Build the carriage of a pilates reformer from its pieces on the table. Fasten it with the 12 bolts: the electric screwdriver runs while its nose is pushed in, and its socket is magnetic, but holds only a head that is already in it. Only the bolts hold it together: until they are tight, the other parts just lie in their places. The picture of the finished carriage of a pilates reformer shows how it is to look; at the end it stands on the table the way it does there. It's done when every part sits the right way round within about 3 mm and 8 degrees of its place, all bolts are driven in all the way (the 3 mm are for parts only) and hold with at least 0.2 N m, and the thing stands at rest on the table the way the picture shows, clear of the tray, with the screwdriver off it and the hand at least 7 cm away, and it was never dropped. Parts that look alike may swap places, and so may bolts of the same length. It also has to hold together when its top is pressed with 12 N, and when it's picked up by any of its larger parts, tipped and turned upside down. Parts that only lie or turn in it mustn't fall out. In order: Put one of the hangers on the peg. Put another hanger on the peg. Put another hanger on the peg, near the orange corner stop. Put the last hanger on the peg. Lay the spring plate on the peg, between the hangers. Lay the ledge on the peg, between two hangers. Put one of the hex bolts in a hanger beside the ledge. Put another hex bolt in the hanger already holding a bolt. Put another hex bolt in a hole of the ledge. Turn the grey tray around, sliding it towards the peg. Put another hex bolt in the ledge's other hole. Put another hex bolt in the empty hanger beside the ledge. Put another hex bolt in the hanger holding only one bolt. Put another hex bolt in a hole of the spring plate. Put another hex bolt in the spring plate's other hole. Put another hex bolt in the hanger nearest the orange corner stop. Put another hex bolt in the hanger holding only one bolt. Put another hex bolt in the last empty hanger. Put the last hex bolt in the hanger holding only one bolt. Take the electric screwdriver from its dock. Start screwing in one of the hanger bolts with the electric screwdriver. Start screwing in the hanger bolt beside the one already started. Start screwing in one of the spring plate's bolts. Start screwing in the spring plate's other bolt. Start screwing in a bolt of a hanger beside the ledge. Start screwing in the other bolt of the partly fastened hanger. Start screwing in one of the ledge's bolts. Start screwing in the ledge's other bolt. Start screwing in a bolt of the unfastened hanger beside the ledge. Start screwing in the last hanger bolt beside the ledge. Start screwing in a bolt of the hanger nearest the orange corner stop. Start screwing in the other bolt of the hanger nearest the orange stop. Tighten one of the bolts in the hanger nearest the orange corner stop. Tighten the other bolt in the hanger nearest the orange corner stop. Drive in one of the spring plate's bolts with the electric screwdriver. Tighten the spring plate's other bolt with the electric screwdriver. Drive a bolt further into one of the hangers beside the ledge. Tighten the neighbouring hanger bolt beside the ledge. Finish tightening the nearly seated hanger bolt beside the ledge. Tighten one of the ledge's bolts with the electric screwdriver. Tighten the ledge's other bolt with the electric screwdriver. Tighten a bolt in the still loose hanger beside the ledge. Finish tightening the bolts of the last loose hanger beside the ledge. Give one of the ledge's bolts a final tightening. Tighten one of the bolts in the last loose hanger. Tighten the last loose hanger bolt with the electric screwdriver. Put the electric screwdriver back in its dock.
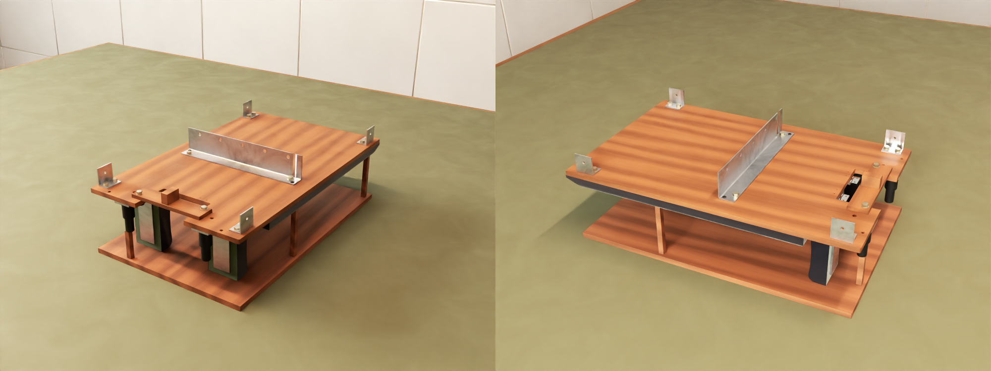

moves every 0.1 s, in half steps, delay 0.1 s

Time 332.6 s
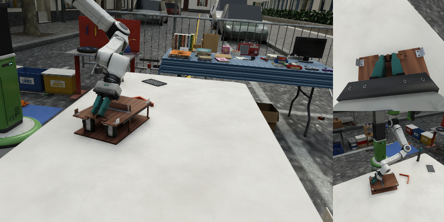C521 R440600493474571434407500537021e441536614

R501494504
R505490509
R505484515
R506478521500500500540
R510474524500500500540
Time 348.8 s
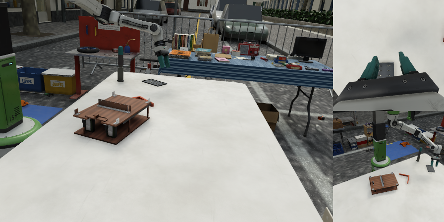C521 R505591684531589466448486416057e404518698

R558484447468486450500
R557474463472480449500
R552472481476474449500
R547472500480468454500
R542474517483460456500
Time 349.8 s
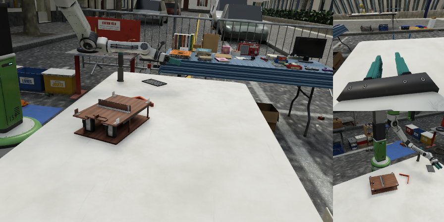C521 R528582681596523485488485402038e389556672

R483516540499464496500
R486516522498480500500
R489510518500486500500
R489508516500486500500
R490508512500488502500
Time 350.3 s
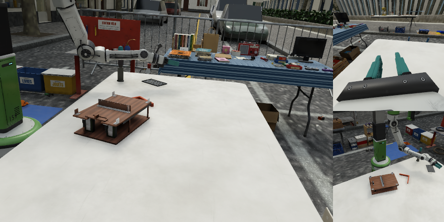C521 R525586690597519513516484403038e389566651

R492506513500488500500
R492506513500488500500
R492508513500488500500
R493504515500488500500
R490506512500490502500
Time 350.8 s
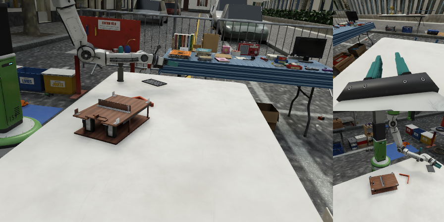C521 R522588694595519523527484405038e391568643

R488508512500490502500
R489508514500490502500
R488510508500490502500
R488508512501490504500
R488508512501490504500
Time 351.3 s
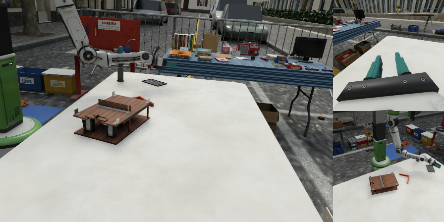C521 R520590697593521531534484407038e395569632

R488508512499490504500e528492454
R486512510499490504500e530490455
R488510510500490502500e530488458
R488514510499490504500e529488462
R488512508499490504500e531486463
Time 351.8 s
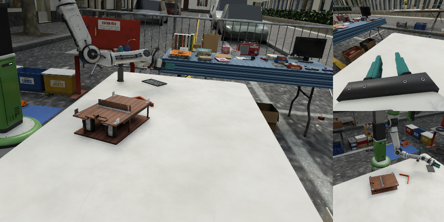C521 R517593699589524539543486411038e402567621

R488510510499490504500e530484465
R488510508499490504500e530484469
R480516511499488506500e544472457
R469524515498482510500e569452441
R463530514498478514500e586436440
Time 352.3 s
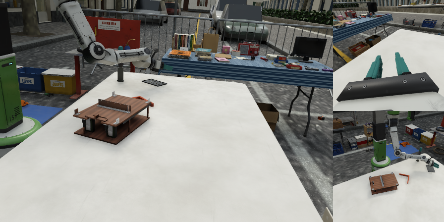C521 R512597702583528548553487416038e410562611

R459536513497478516500e589426453
R451538516497476518500e601408469
R443544514496472522500e608390488
R446542507496474524500e590400506
R457532505495480519500e558428514
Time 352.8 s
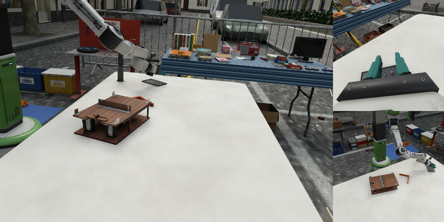C521 R501606705567539563570494429038e434541600

R471518505496488511500
R489506504499494506500e515482509
R498502502
hold
hold
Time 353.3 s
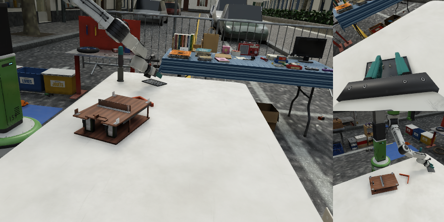C521 R494611706557547568577500436038e442531602

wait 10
R500498500500500500473
R500502500500502500500
R500506500500506500500e501502508
R498510502
R500508502e502500511
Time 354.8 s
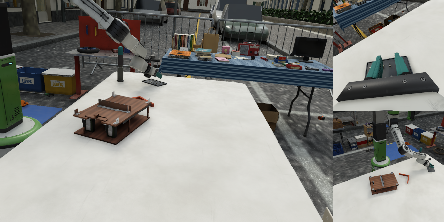C521 R494612706558547567576500435032e442532603

R500510500500502500500
R500510500
R498510500
R500510500
R498510502
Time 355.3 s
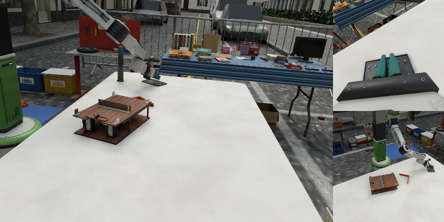C521 R494615706559547566575500434011e442533604

R498510502
R500510502
R500510502
R500508500
hold
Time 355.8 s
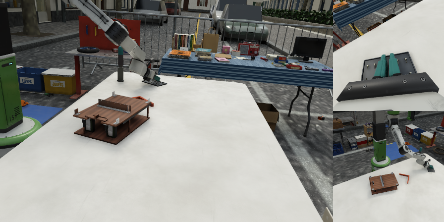C521 R494618706559547566575500434011e440536606

R498502500
R498504500
R500506500
hold
R500502500
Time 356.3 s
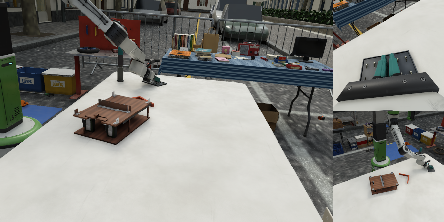C521 R494619706559547566575500433011e439537606

R500504500
R500504500
R500500500
hold
hold
hold
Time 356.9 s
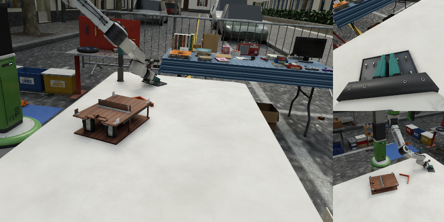C521 R494619707559547566575500433011e439537606

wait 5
R500498498
R498496498500500500489
hold
hold
hold
hold
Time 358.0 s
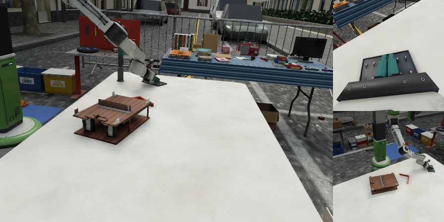C521 R494619706559547566575500433006e439537606

hold
hold
hold
hold
hold
hold
hold
R500500500
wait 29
R500498500
R500492500
R500482498
R499470492498498500500
R498462479496496499500
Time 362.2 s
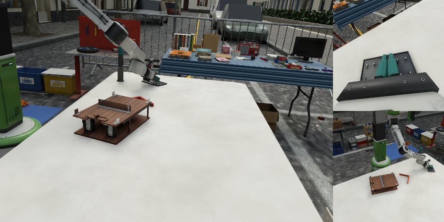C521 R494617706559547566575500434006e440536605

R495462459492490497500
R489470437489486496500e527434452
R485480420487484496500e523428447
R484488408485480495500
R483494402483480495500
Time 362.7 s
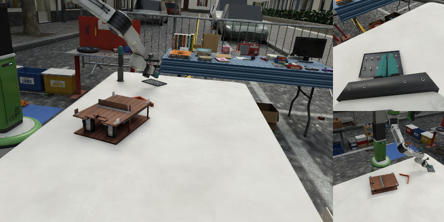C521 R492609695555550567580494440006e446521593

R483494400483480493500
R483494400483478493500
R483494400483478495500
R482492404483480495500
R484490406483480493500
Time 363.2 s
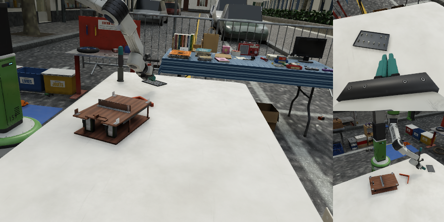C521 R487607666544559568589480460006e443507575

R484492404483480495500
R485492402483480495500
R485492402483480493500
R483492402483480493500
R481492399483480495500
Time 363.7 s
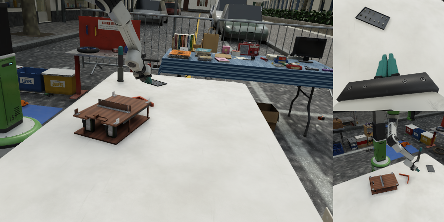C521 R482605639535567565593470481006e437494561

R481492399483480495500
R483490400483480495500
R483488402483480495500
R483488402483480495500
R483490402483480493500
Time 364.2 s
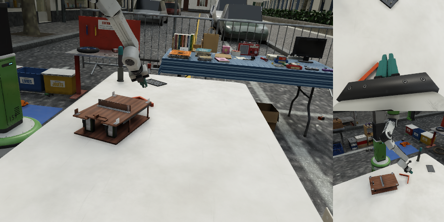C521 R477603612527576559593463505006e426485549

R485492402485480493500
R485492400485480495500
R487488400483480495500
R488482403483480493500
R486474404483480495500e459476479
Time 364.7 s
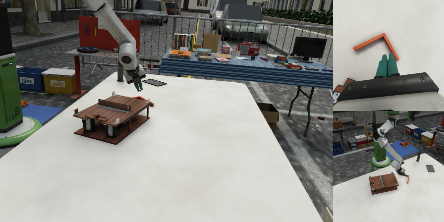C521 R473600588521583552588461525006e412482540

R484468406485482495500
R484470408485482495500e462476483
R482478407485482495500
R486484404483480493500
R487496402483480493500e473504491
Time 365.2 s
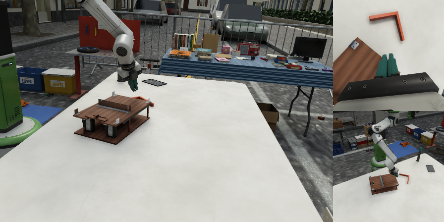C521 R468592559517589541579462549006e400476534

R489496401483480495500
R487496402483482495500
R486488408485482493500
R487474409483482493500
R486474408483482495500e483492495
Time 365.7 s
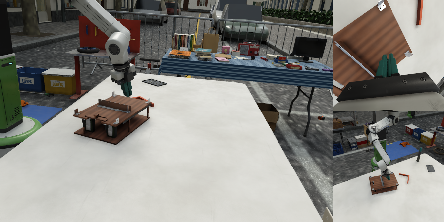C521 R464590533516594531566467567006e393479532

R486482408485482495500
R484500408485482495500
R486516408485482495500e496534497
R488516407483482493500
R489512409485482493500
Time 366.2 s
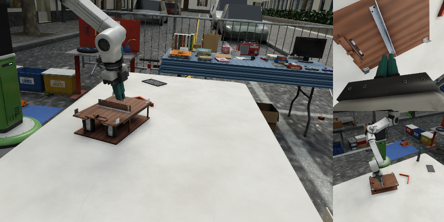C521 R460589508516597519552475582006e389482531

R489502409485484495500e508530501
R491502421487486496500
R494500442489488496500
R494502464492492499500
R496506485
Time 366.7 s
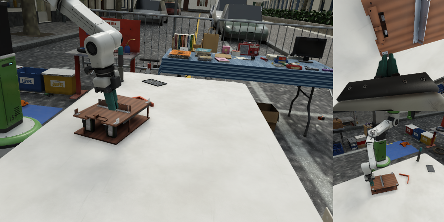C521 R457590487519598510539483591006e391491532

hold
hold
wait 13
R500500500
R498504500
R498508500
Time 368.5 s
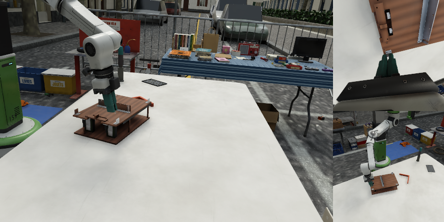C521 R457591484519598508537485592006e392493533

R500510502
R502510502
R500510502
R500508500
R500508500
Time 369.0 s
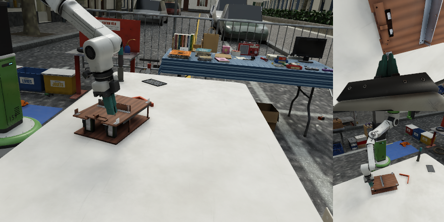C521 R457593484519598508537485592006e393495534

R500510502
R500512502
R498510502
R498508500
R498508500
